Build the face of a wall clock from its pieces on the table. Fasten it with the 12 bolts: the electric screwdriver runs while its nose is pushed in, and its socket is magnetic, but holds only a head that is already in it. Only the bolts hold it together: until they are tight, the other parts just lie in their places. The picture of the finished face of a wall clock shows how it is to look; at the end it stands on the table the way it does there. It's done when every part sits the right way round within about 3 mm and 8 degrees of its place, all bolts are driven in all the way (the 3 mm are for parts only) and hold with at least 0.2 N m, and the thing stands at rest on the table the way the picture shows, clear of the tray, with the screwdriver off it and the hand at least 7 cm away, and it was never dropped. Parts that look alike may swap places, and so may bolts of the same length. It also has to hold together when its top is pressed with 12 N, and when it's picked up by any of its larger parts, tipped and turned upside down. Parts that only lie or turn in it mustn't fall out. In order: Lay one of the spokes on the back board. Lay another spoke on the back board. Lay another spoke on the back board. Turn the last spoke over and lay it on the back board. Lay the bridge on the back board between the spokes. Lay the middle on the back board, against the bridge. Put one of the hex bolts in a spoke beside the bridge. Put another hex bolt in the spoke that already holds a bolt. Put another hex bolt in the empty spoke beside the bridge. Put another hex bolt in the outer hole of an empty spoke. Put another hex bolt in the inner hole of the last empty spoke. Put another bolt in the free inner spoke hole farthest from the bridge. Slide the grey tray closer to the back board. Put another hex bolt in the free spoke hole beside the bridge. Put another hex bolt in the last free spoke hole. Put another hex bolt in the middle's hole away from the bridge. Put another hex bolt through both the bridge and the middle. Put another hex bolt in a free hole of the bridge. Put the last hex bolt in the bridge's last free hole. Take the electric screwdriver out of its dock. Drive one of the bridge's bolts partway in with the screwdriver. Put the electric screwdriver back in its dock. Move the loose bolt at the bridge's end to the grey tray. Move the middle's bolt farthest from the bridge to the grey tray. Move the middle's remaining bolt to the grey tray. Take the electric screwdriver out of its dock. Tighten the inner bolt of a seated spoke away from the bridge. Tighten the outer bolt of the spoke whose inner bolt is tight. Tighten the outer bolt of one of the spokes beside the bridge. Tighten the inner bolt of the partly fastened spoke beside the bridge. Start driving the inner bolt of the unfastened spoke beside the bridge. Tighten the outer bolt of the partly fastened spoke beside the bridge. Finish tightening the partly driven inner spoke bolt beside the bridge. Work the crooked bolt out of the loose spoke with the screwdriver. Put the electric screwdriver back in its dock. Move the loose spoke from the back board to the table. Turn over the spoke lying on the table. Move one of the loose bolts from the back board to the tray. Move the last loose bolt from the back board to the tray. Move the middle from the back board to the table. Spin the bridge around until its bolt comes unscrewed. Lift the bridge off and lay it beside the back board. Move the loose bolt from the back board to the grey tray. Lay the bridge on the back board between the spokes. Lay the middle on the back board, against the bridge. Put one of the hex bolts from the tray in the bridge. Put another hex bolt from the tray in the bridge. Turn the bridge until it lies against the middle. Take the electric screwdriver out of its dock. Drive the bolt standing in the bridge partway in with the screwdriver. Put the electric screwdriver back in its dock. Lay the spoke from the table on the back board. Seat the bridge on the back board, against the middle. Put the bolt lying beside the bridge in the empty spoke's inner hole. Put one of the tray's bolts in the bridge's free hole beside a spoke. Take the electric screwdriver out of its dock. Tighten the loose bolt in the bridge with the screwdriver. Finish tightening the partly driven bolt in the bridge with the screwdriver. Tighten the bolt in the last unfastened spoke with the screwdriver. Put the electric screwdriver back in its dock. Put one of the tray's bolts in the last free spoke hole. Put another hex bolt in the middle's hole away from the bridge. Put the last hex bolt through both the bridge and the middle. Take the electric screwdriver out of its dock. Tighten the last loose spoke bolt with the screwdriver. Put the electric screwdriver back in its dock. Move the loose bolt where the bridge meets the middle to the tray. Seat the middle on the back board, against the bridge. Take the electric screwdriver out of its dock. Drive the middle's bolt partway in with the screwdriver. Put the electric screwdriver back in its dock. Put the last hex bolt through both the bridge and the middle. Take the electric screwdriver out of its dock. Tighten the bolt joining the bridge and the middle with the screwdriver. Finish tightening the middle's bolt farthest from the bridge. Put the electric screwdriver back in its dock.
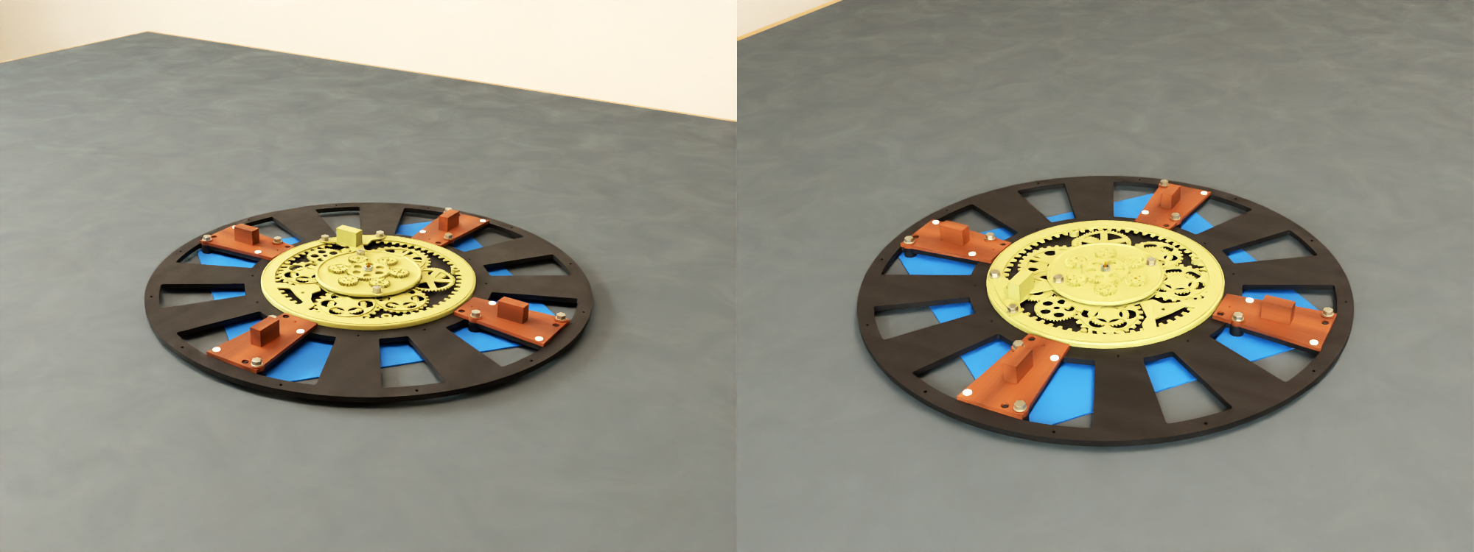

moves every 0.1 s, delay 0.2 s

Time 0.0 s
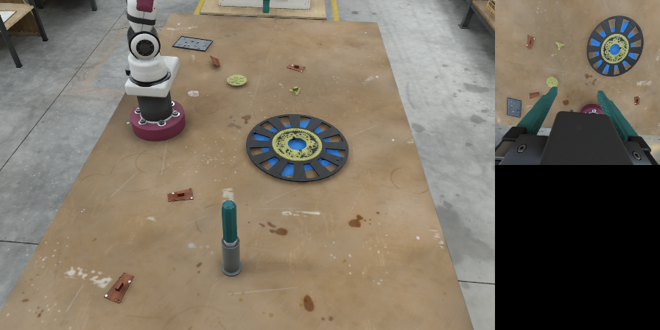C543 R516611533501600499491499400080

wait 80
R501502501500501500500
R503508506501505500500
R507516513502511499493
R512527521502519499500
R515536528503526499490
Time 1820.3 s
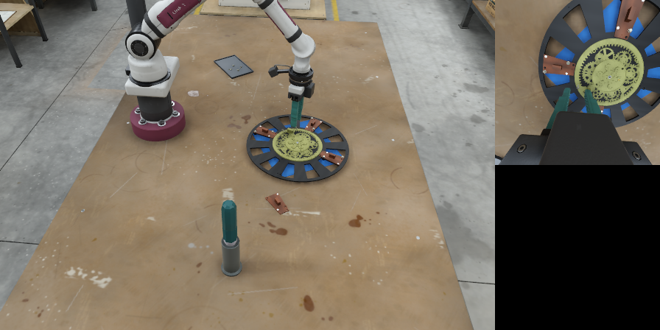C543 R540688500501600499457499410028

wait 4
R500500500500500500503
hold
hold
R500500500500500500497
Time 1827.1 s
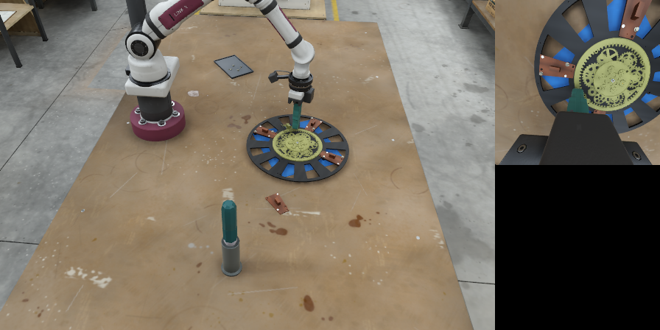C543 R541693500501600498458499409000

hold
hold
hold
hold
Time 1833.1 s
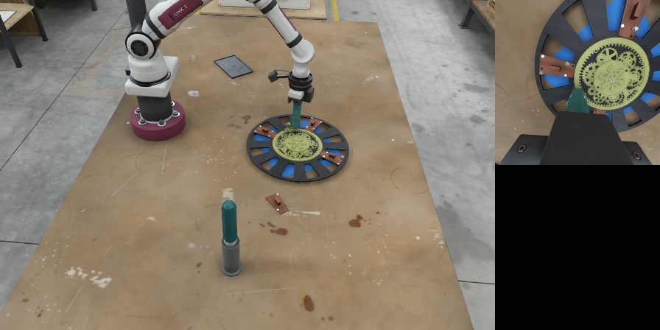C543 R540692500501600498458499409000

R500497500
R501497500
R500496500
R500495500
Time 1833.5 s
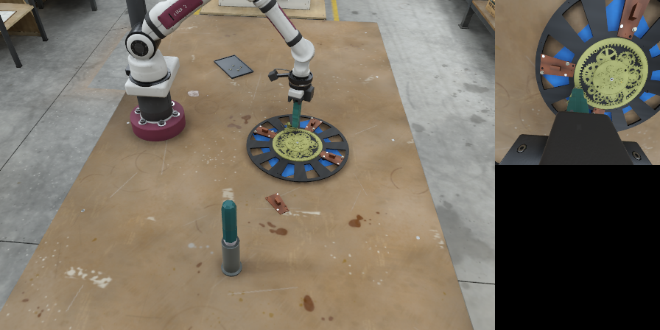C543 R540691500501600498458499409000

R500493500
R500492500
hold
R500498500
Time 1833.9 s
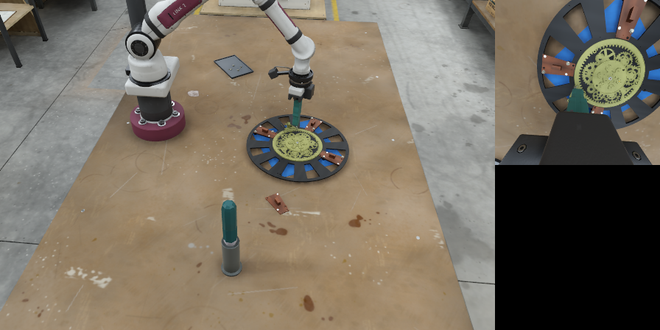C543 R540689500501600498458499409000

hold
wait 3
R500500500500501500514
R501499499500500500508
R503496497500500500523
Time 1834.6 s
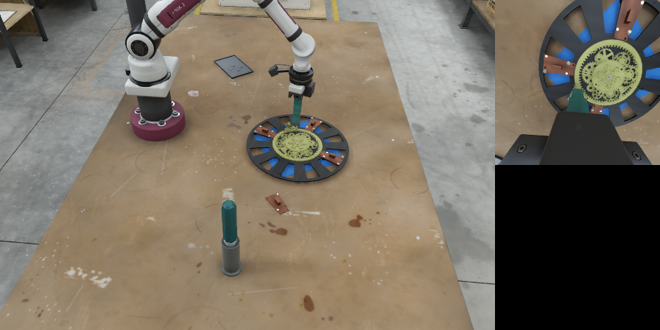C543 R540688500501600498458499409000

R506492495
R509488494500500500522
R510489495
R508492496
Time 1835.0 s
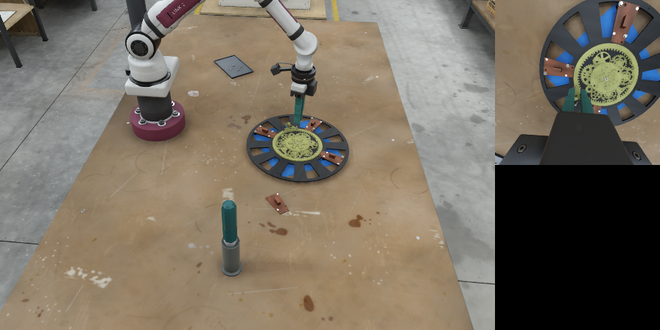C543 R542685498501600498457499410017

R504496497
R502498499
hold
hold
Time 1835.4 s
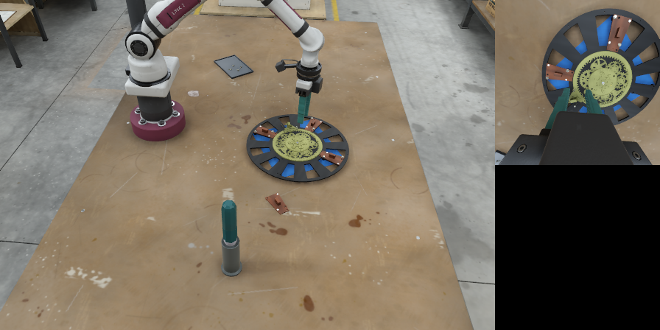C543 R545682497501600498458499409030

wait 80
R499500500500503500500
R497501501499508500500
R495502502498515500500
R493503504496524499500
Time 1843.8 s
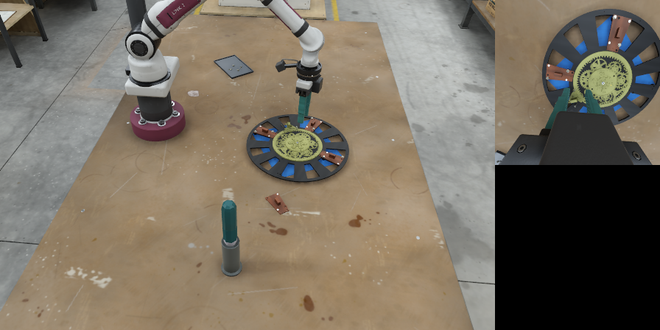C543 R545682497501600498456499410030

R492503505495530499500
R491503505495532498500
R490503505496533497497
R490503506496533496500
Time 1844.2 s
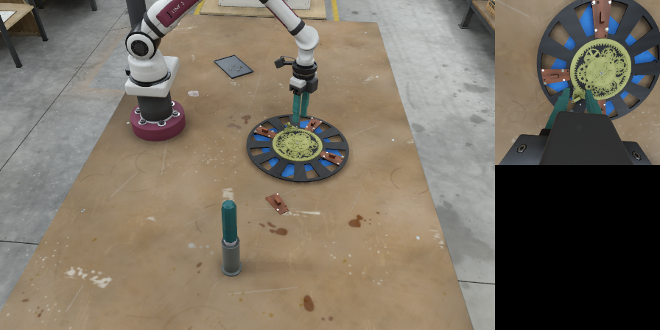C543 R542683498501600494435496424030

R491504506495532496500
R491503506495532496497
R492503505496527496500
R494502503498520497500
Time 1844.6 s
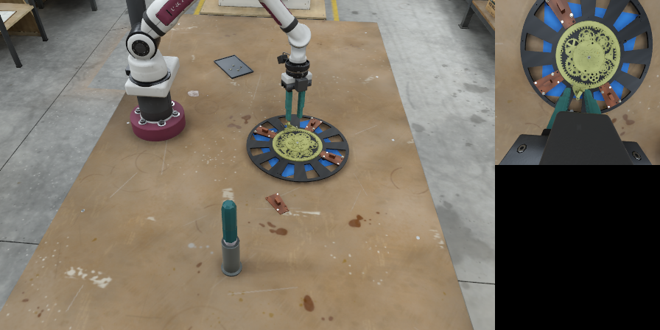C543 R538685501501599486407496463027

R496501502499512498500
hold
hold
R500500500500500500500
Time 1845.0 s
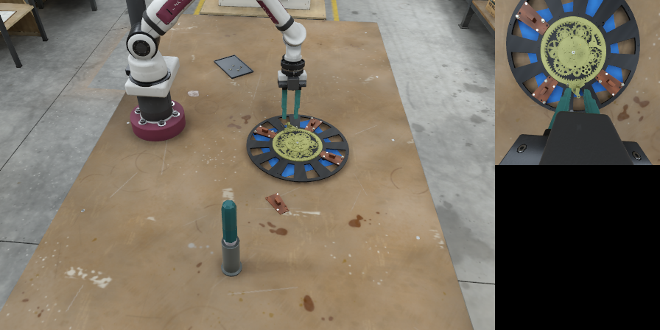C543 R535686502501598481400500497024

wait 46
R500502500
R501504501500500500497
R501508502
R500511502
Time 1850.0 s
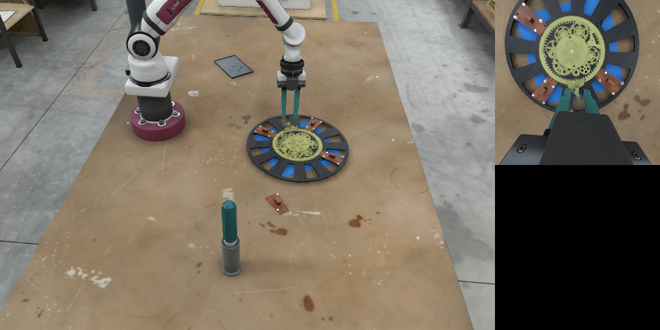C543 R535686503501598481400501499024

R500510502500500500497
R500507502
R501504501500500500497
hold
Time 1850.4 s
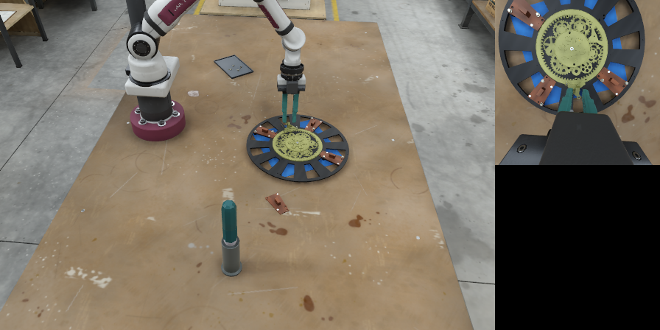C543 R535690504501598481400500499018

R500500500
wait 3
R500500500500500500503
hold
hold
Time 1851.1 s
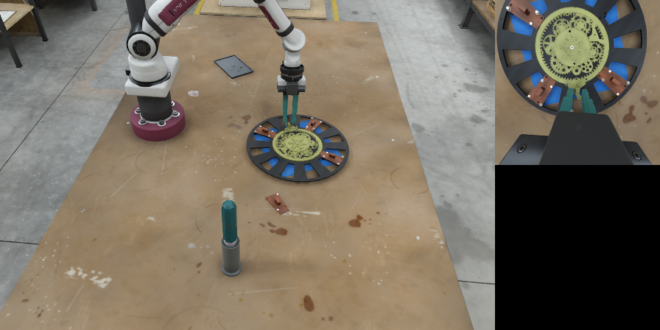C543 R535691504501598481400500499015

R500501500500500500497
R500503499
R500504499
R500504499
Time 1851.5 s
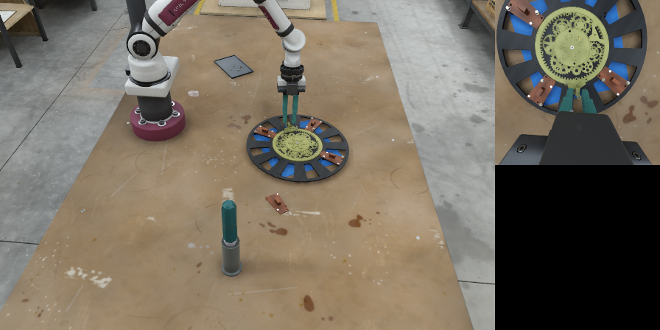C543 R535691504501598481400500499015

R500504500
R500503500
R500502500500500500503
hold
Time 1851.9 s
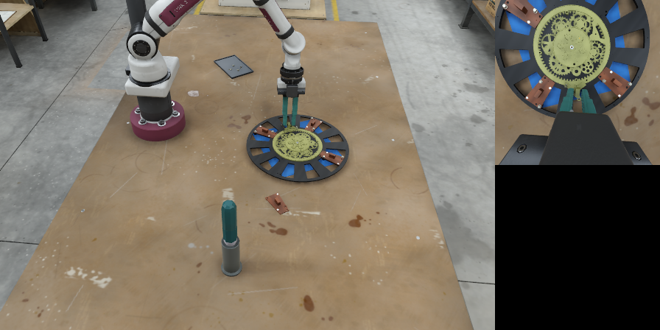C543 R535693503501598481400500499015

hold
R500500500500500500497
hold
hold
R500500500500500500508
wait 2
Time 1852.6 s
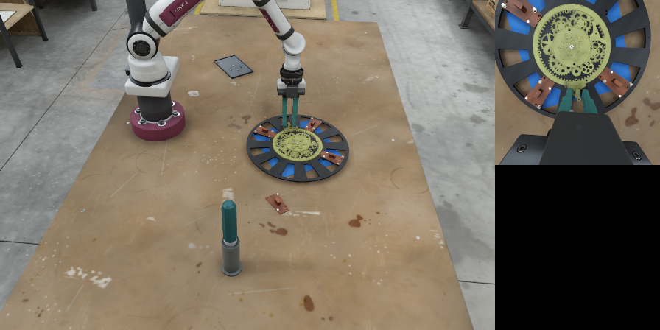C543 R535693503501598481400500499018

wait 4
R500500500500500500503
hold
hold
R500500500500500500497
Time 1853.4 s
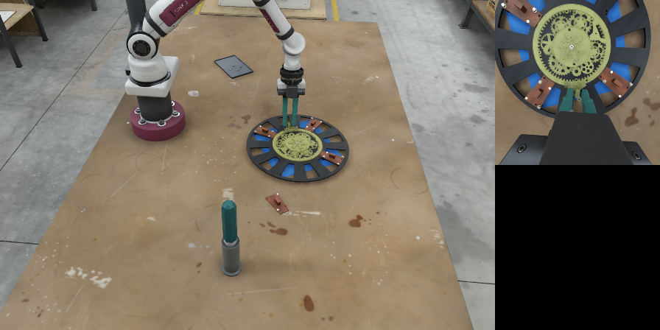C543 R535693503501598481400500499016

hold
R500500500500500500497
hold
R500500500500500500497
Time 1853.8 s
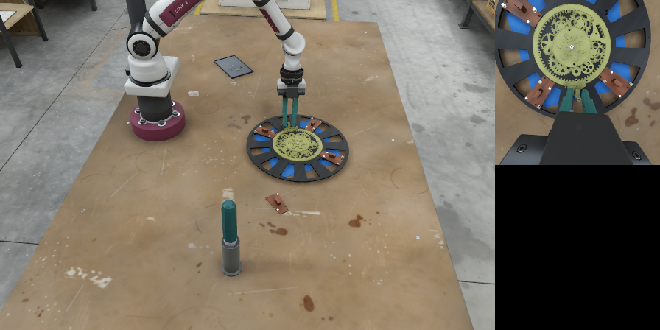C543 R535693503501598481400500499016

hold
R500500500500500500497
hold
R500500500500500500497
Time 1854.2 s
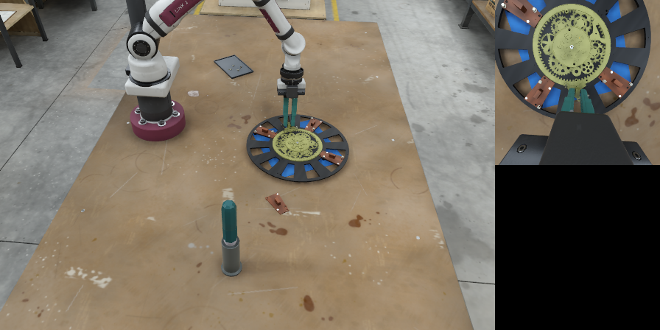C543 R535693503501598481400500499011

hold
hold
hold
hold
hold
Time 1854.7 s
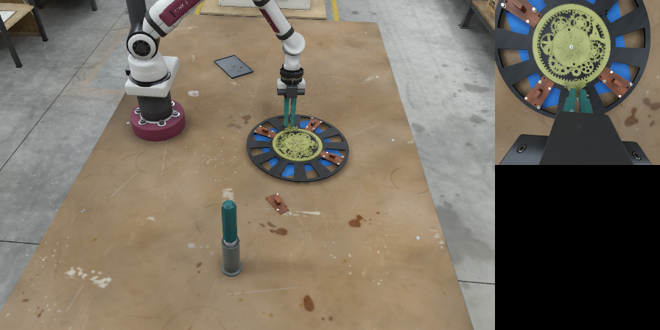C543 R535693503501598481400500499007

hold
hold
hold
hold
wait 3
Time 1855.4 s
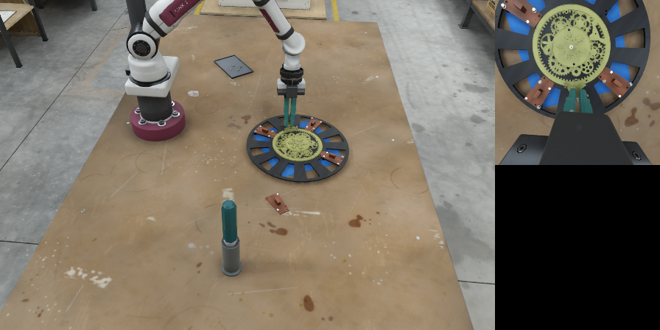C543 R535693503501598480400500499007

hold
hold
hold
hold
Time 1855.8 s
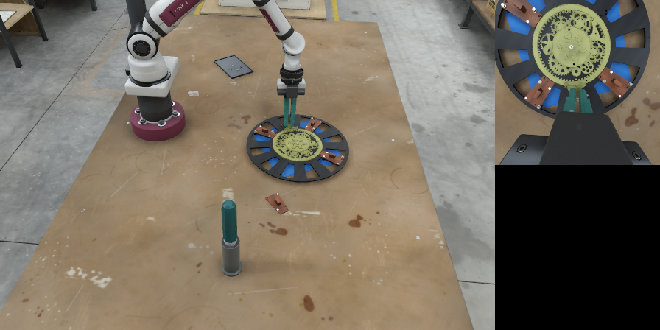C543 R535693503501598480400500499007

hold
hold
hold
hold
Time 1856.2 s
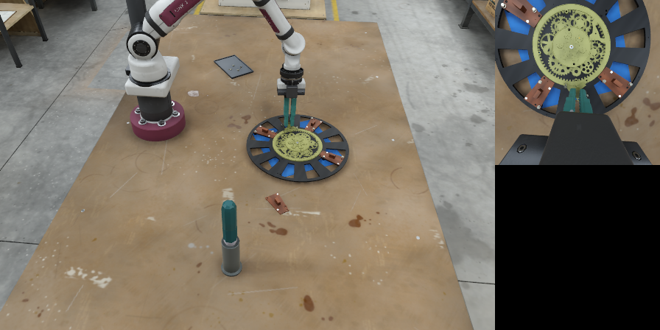C543 R535693503501598481400500499007

hold
hold
hold
hold
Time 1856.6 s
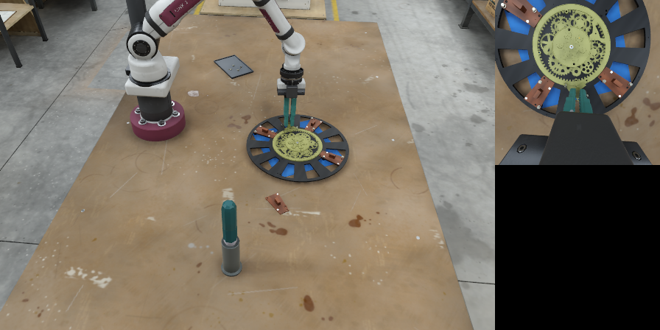C543 R535693503501598481400500499007

hold
hold
hold
hold
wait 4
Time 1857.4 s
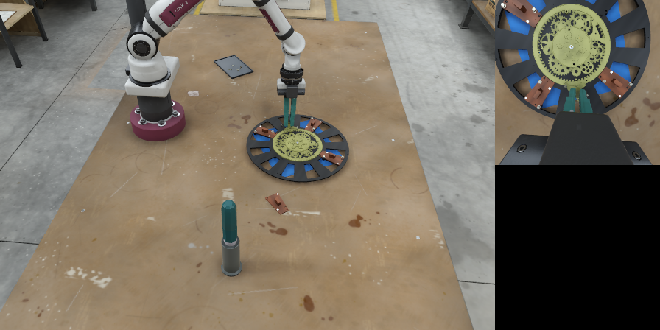C543 R535693503501598481400500499007

hold
hold
hold
hold
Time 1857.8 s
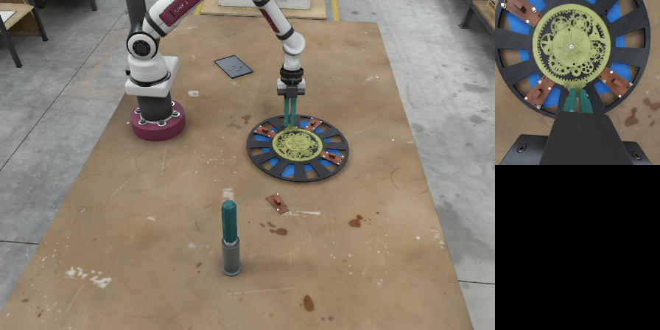C543 R535693503501598481400500499007

hold
hold
hold
hold
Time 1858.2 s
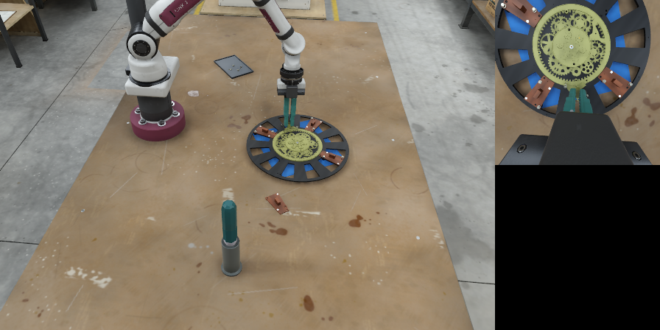C543 R535693503501598481400500499007

hold
hold
hold
hold
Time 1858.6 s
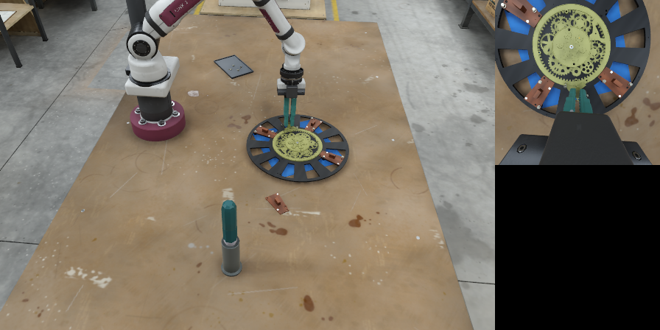C543 R535693503501598481400500499007

hold
hold
hold
hold
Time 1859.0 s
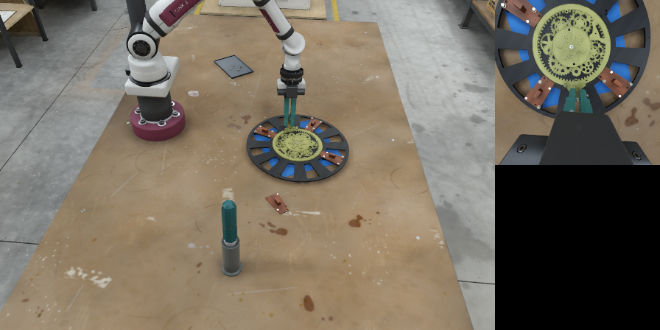C543 R535693503501598481400500499007

hold
hold
hold
hold
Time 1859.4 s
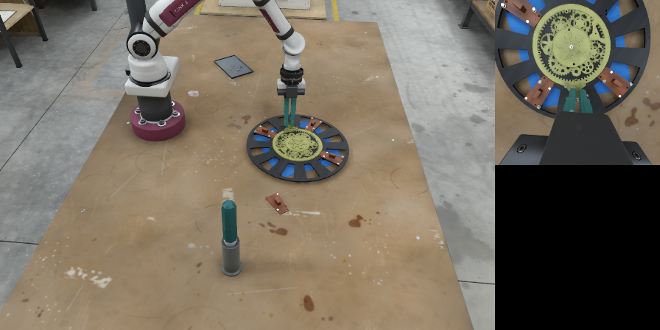C543 R535693503501598481400500499007

R500499500
R500498500
R500498500
R500497500
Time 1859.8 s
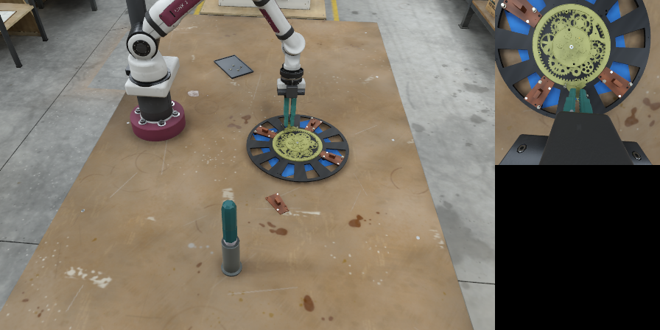C543 R535693503501598481400500499007

R500497500
R500496500
R500496500
R500497500
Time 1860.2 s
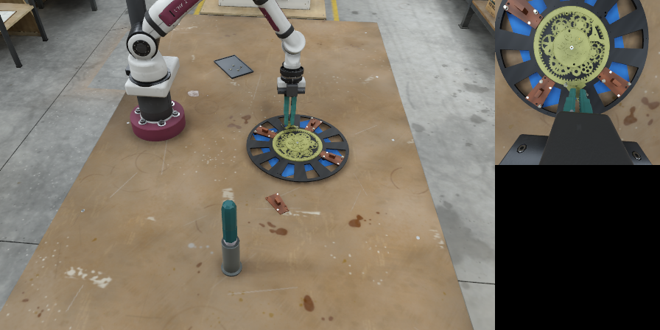C543 R535692503501598481400500499007

hold
hold
hold
hold
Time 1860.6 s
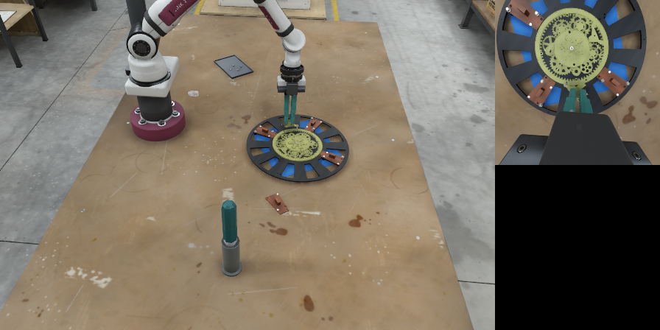C543 R535691503501598481400500499007

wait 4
R500500500500499500500
R500500499500496500500
R500499498501493501500
R500499497502489501500
R499499496502485501500
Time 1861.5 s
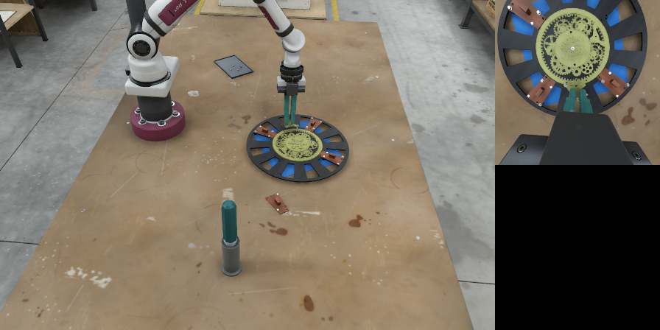C543 R535691503501598481400500495007

R499500495502483502500
R499500495503482502500
R500500495503482502500
R500499495503483502500
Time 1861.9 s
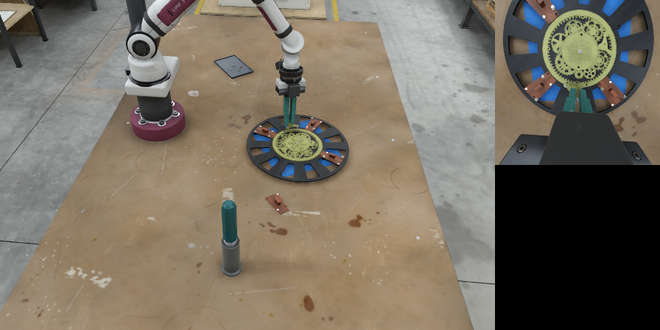C543 R535691501502599484404498474007

R500499495503483502500
R500500495503483502500
R500500495502483501500
R501500495502482501500
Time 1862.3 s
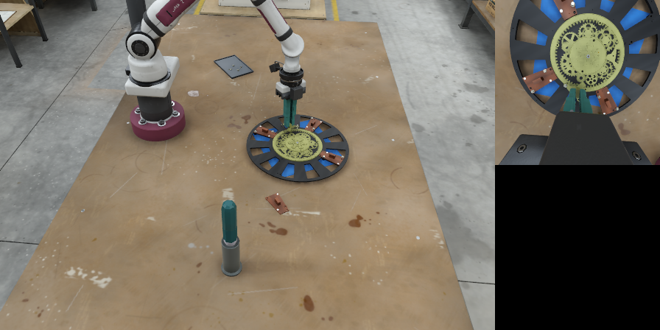C543 R535690499503599489412498453007

R501500495503482502500
R501500496503483502500
R502500496502483502500
R502500495502483502500
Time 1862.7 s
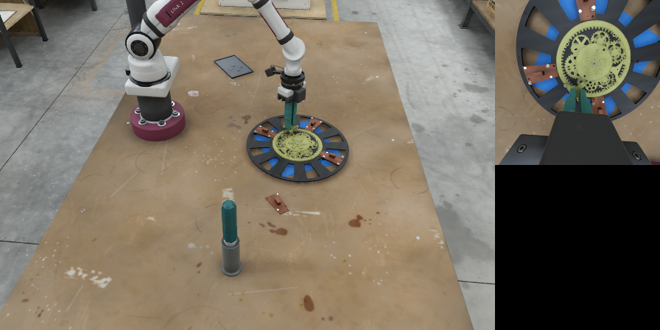C543 R535690497503600495429498429007

R502499496502486501500
R501499498502491500500
R500500499501495500500
hold
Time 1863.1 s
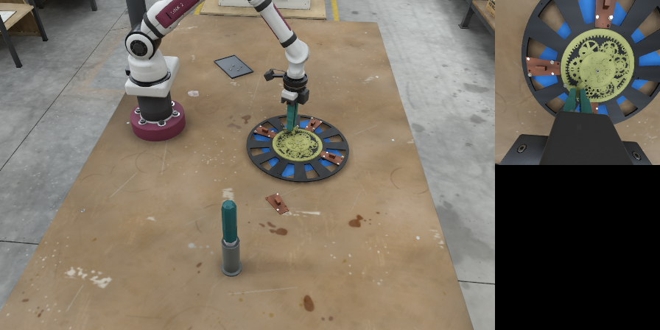C543 R536690495502600498446499416007

hold
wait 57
R500502500499501500500
R500503500498502500500
R500503500
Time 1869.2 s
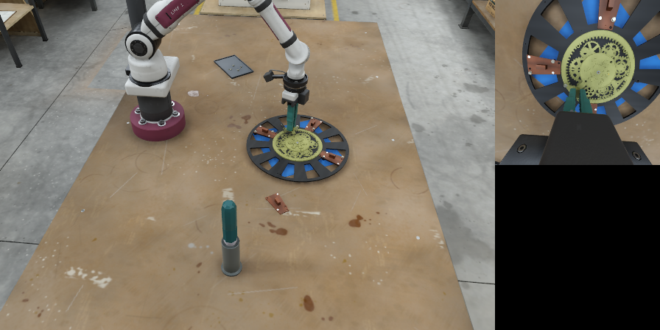C543 R536690495502600499449500414007

hold
hold
hold
hold
